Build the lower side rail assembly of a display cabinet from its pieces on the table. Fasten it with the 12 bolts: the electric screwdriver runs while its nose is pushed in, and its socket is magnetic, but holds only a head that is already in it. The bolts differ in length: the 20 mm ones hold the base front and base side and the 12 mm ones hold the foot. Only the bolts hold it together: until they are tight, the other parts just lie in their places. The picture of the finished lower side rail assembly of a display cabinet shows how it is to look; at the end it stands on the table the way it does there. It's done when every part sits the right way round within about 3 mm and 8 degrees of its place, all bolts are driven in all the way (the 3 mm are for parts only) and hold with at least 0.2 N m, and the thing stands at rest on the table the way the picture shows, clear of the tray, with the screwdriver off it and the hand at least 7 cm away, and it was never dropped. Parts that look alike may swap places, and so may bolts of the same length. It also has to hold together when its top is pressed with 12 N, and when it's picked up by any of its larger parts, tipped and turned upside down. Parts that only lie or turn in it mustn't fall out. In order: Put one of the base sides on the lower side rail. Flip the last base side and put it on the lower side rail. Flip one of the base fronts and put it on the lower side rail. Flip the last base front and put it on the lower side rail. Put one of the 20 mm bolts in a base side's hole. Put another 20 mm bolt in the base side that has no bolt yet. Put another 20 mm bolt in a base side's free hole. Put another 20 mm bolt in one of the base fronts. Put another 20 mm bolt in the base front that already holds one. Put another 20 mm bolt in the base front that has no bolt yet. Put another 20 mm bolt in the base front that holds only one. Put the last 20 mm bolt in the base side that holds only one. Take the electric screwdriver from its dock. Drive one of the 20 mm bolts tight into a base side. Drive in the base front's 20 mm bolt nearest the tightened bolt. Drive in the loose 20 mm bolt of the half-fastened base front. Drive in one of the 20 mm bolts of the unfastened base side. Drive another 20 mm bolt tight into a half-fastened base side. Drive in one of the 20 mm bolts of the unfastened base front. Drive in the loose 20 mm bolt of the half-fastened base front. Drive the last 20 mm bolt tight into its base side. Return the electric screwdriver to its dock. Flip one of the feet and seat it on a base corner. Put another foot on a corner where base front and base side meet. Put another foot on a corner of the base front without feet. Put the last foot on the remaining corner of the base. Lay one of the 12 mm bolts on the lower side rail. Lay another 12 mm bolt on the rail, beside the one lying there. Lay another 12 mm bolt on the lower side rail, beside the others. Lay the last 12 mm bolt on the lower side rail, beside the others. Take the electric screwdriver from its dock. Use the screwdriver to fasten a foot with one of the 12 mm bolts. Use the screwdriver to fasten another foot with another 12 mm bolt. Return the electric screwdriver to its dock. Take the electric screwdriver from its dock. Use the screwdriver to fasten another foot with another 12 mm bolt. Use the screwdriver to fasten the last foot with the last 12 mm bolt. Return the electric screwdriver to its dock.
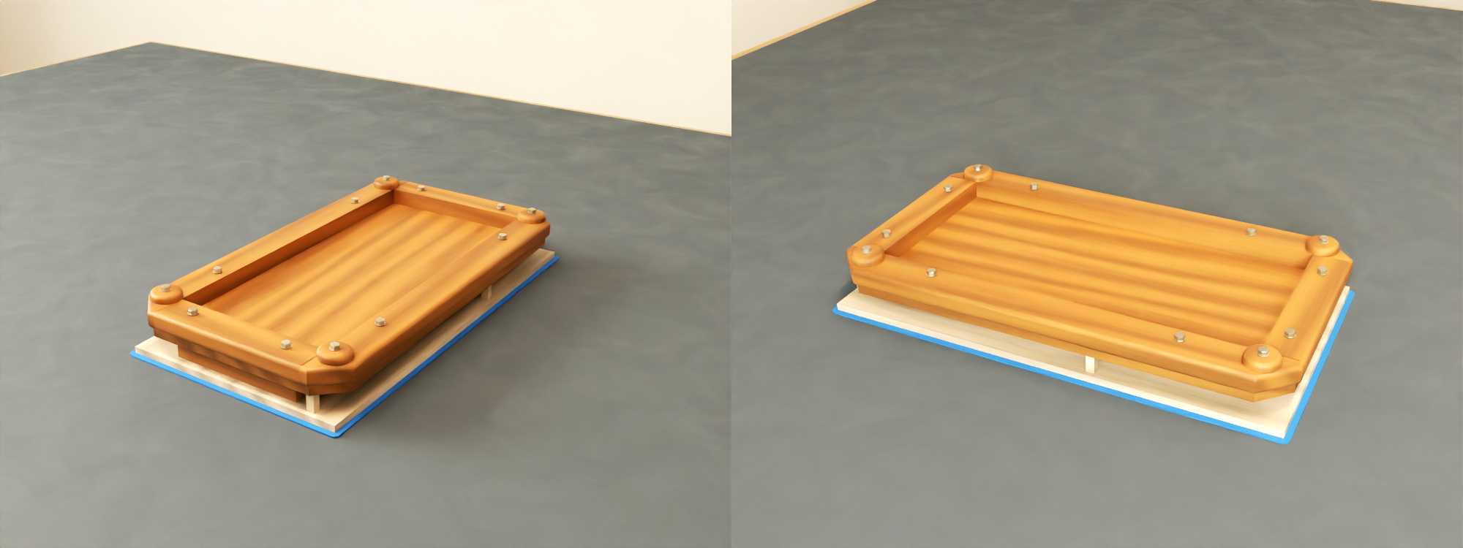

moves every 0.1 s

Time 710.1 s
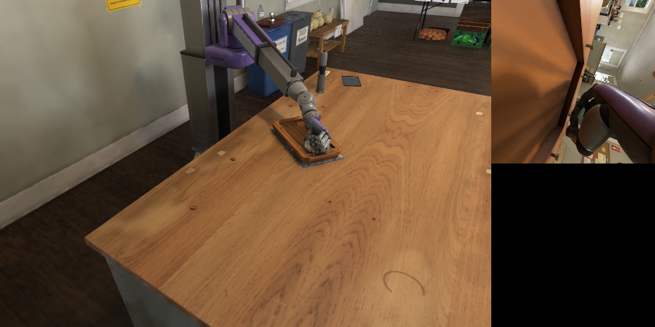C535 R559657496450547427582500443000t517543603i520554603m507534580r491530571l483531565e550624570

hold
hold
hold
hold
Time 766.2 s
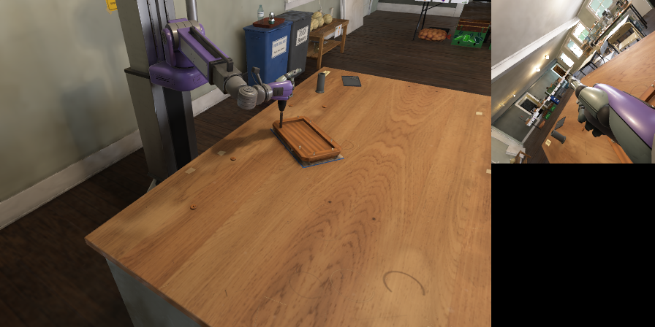C535 R540611563525502597597504475000t564597579i521535572m505533574r489532574l472543577e488608543

hold
hold
hold
hold
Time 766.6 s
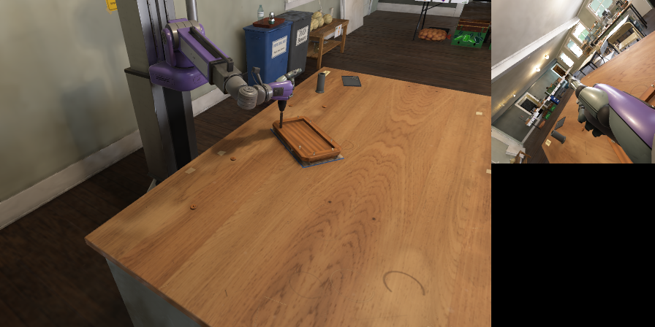C535 R541611563525502597597504475000t564597579i521535572m505533574r489532574l472543577e488608542

R499502500
hold
R500501500
hold
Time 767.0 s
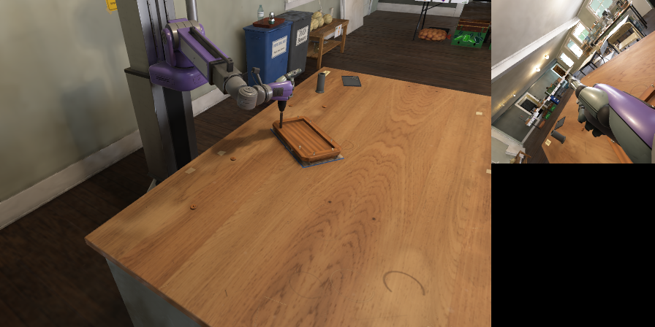C535 R541612563525502597597504475000t564597579i521535572m505533574r489532574l472543577e488608542

hold
hold
R499502500
hold
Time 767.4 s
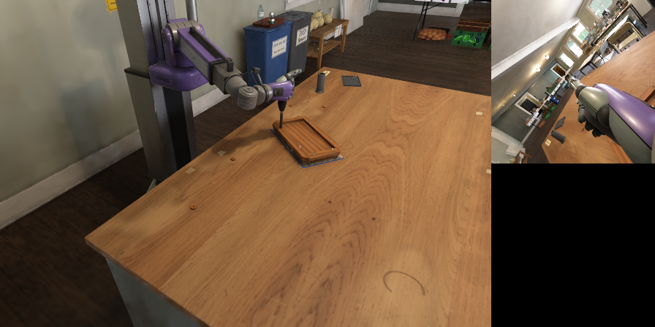C535 R541612563525502597597504475000t564596579i521534572m505533574r489532574l472543577e488608542

R500501500i500500495r500500495
Ri500500495m500500494r500500495l500499498
hold
hold
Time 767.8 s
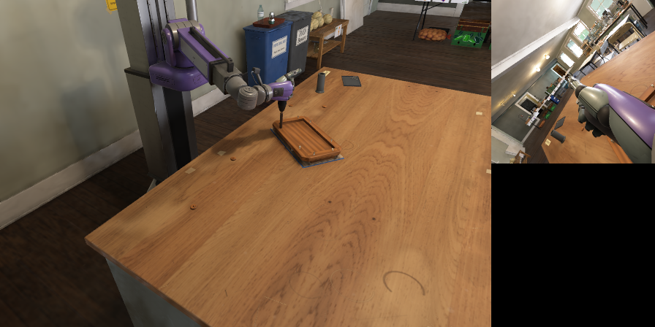C535 R541612563525503597597503475000t565596579i521534571m505533573r489532574l472543577e488608542

hold
R499502501
hold
R500501500
hold
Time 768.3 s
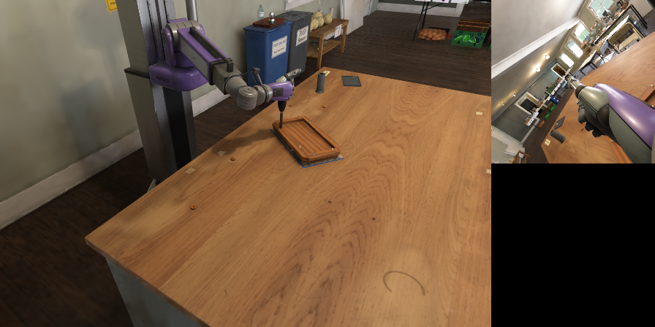C535 R541612563525503597597503475000t565596579i521534571m505533573r489532574l472543577e488608542

hold
hold
R499502500
hold
hold
R500501501
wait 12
R500494500
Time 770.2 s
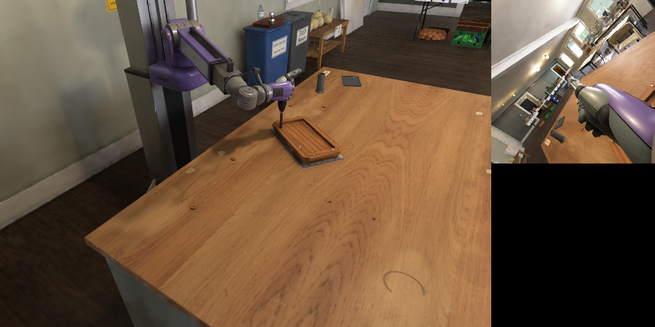C535 R541612563525503597597503475000t565596579i521534571m505533573r489532574l472543577e488608543

R500486499
R504482488502502500500
R509482474501503500500
R515488460501505500500
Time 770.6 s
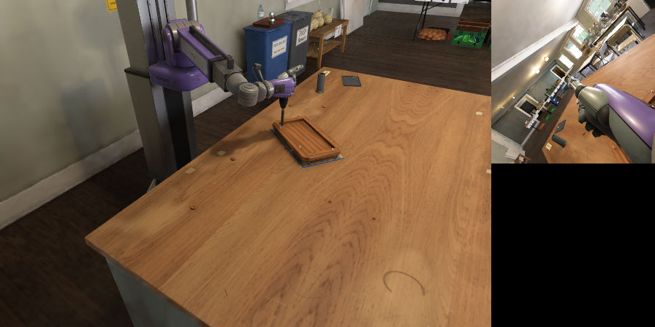C535 R543606558527502596596504473000t565596579i521534571m505533573r489532574l472543577e489604539

R518494452500506499500
R520497449500507499500
R520498448499507500500
R519498452499507500500
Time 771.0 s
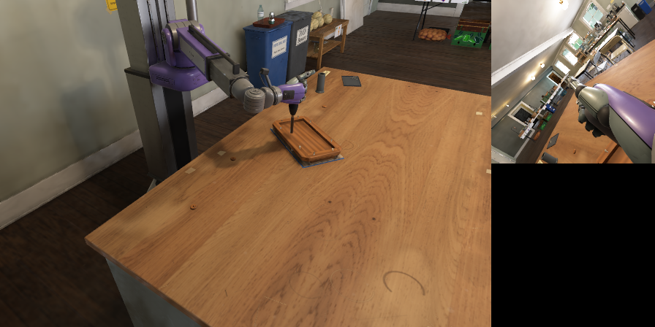C535 R550605541533501594594503467000t565596579i521534571m505533573r489532574l472543577e495604522

R518498455499506500500
R513501467500505500500
R507505480
R502505492
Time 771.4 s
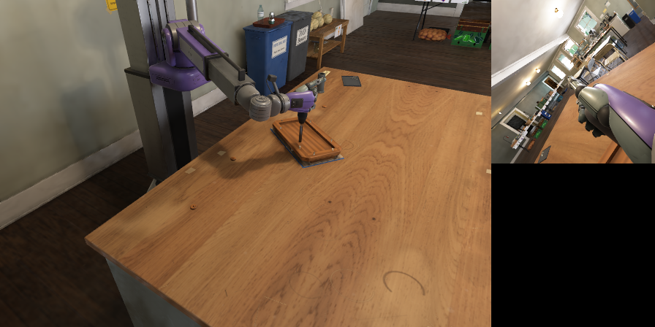C535 R557606523540500592592503460000t565596579i521534571m505533573r489532574l472543577e499605511

R500502498499501500500
hold
R499498501
hold
hold
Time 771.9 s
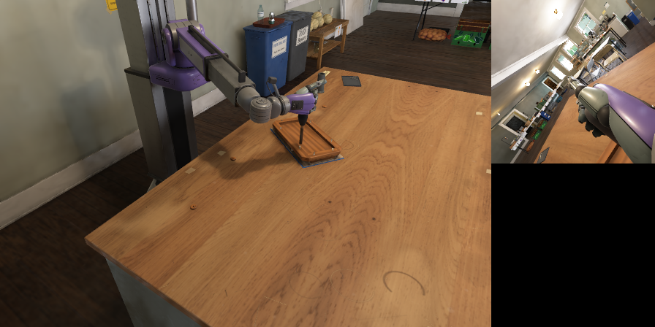C535 R557607523541500591591503459000t565596579i521534571m505533573r489532574l472543577e500606510

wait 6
R499499500
R498502498
R496505496
R497506497
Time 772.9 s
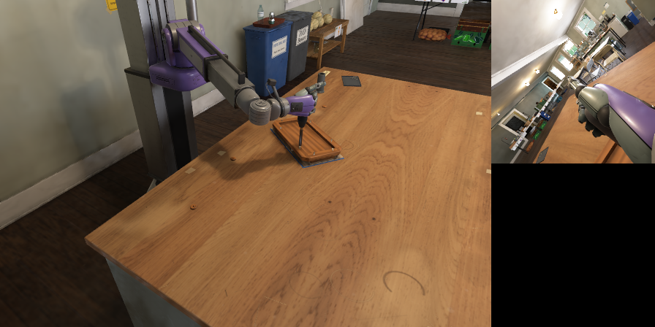C535 R557608521541500591591503459000t565596579i521534571m505533573r489532574l472543577e499607509

R498506500
R499506501
R500504501
hold
